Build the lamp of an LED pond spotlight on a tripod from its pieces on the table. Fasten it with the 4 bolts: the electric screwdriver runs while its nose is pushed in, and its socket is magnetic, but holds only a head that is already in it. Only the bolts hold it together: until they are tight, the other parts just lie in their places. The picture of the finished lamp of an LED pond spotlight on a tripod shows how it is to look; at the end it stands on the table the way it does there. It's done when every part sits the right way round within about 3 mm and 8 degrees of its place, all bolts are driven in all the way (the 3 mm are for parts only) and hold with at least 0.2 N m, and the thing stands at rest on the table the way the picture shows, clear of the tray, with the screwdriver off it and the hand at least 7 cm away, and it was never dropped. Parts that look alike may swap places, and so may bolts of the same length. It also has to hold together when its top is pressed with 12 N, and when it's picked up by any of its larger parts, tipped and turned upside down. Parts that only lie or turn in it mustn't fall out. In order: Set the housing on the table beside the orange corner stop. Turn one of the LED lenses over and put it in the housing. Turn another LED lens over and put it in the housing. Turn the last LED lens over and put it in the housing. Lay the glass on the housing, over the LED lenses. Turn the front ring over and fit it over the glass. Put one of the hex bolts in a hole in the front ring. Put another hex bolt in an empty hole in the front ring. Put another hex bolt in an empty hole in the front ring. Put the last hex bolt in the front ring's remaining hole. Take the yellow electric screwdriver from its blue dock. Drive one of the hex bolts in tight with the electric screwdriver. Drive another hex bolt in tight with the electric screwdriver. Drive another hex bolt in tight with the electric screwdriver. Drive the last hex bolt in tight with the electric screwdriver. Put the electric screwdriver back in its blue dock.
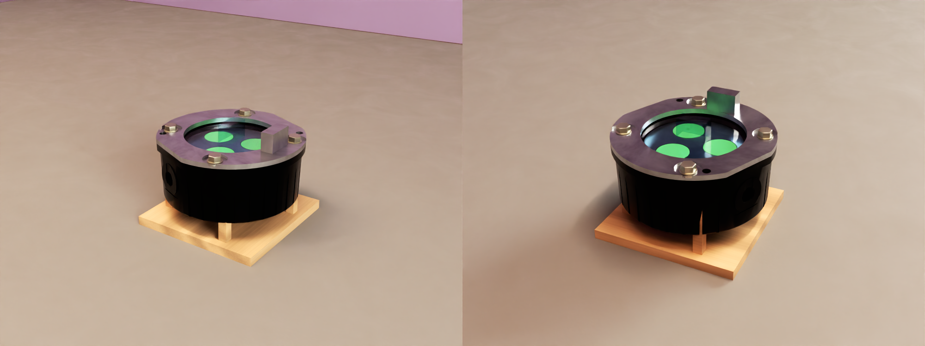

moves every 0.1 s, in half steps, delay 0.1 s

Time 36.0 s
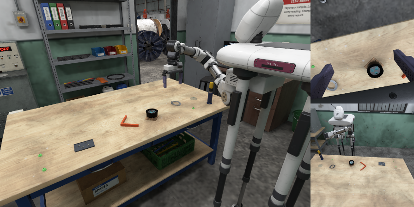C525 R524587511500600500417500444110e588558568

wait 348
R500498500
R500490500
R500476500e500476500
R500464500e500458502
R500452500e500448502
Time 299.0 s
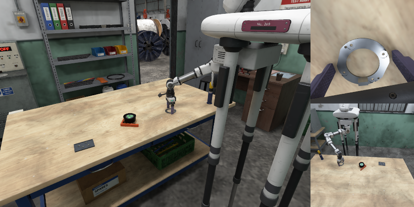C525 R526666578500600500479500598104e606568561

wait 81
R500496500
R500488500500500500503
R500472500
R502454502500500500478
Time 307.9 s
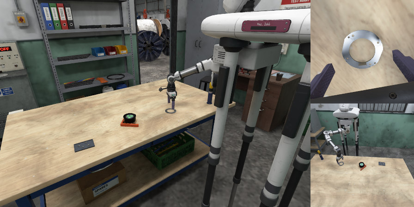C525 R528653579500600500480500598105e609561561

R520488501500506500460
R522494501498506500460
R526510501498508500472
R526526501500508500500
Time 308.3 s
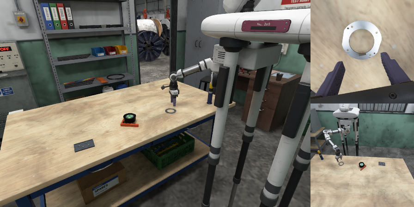C525 R533651579500600500486500599059e615559559

R518528501
R506518500500502500500
R500508500
hold
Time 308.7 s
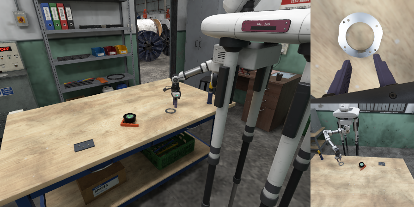C525 R536655579500600500488500599041e616561558

hold
R500500500
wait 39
R500504500500500500496
R500512498
R500520498500500500489
R500530500
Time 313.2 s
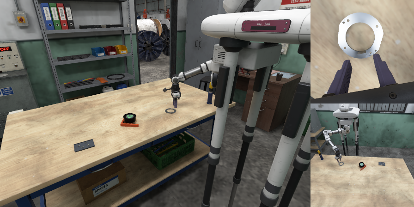C525 R536657579500600500488500599031e616562558

R500534500
R498528500
R500520500
R502512500
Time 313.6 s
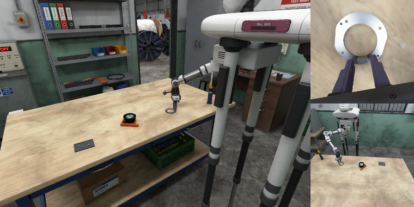C525 R535663579500600500488500599030e614566559

R500506500
R500502500
R500502500
R500500500500500500471
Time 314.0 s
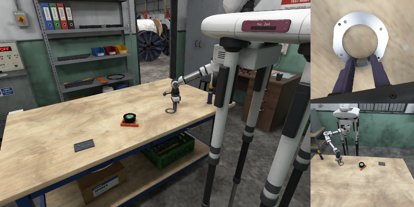C525 R536665579500600500488500599030e614566559

R500500500
hold
hold
hold
hold
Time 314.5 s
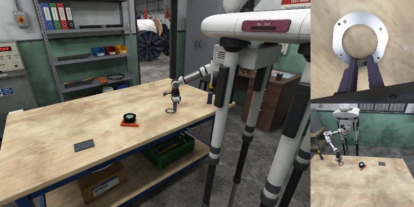C525 R536665579500600500488500599018e614566559

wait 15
R500496500
R500490500
R498472500
R494452498
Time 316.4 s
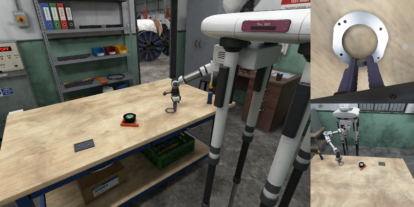C525 R535662579500600500488500599018e615565559

R476438487500502500500
R453432473500504500500
R433438460500506500500
R419450453500508500500
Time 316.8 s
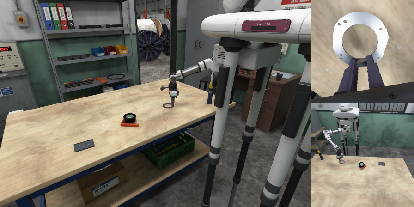C525 R528650575500600500490500600018e613559559

R414462449500508500500
R410470449500508500500
R408478449500508500500
R408482447500508502500
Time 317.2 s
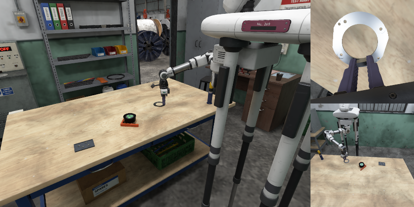C525 R507642563500600500497500600018e593555563

R408488445500508502500
R408492447500508500500e410514499
R408494447500508500500
R408496447500508502500
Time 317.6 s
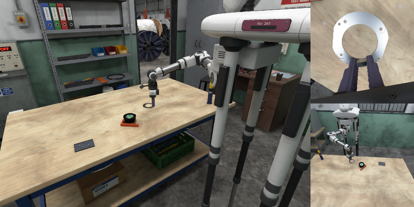C525 R487640551501600500504500600018e573557563

R408498447500508502500
R408500447500508500500
R414506449500508500500
R419512451500506502500
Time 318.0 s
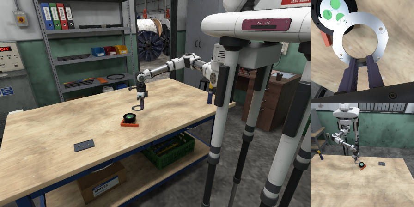C525 R467640540501600500510500600018e552560558

R435518462500504502500
R455522473500504502500
R476518485
R492512496
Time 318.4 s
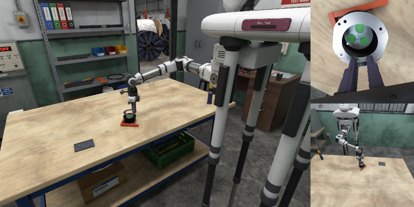C525 R456644534500600500513500599018e542563553

R500508500
R500504500
hold
hold
hold
